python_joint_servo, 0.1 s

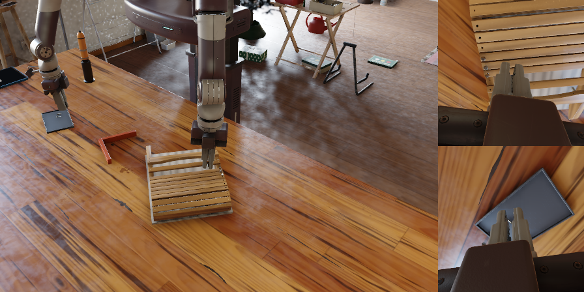R joints 7 46 64 47 3 27 -139, 427 -228 59, -8 4 -100, 78 62 -4, 9. L joints 43 47 37 75 9 21 -12, 369 455 119, 4 -4 -100, 63 -78 5, 6. Torso joints 833. Base. Camera 1026 1089 825, -60 -55 -58, -67 74 0
right.servo_j([0.122, 0.800, 1.124, 0.827, 0.055, 0.479, -2.422])
right.gripper.move(0.009)
left.servo_j([0.742, 0.825, 0.649, 1.309, 0.152, 0.359, -0.208])
left.gripper.move(0.006)
torso.move(0.833)
base.move(0.000, 0.000, 0.000)

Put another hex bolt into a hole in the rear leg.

right.servo_j([0.176, 0.808, 1.158, 0.829, 0.002, 0.387, -2.719])
right.gripper.move(0.010)
left.servo_j([0.792, 0.858, 0.632, 1.288, 0.021, 0.300, 0.047])
left.gripper.move(0.000)
